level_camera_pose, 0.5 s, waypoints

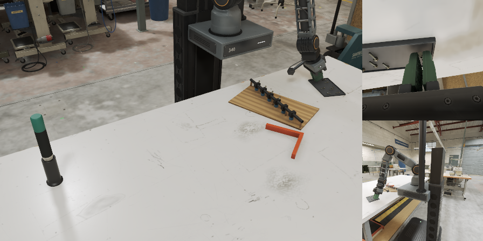R 601 706 1368, 45 88 14, -28 0 96, 6. Base. Camera 732, 0 57 82, 100 1 0
R650676592545588514472500596006 B500500500

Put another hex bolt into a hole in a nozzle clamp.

R650672592545588514472500596000
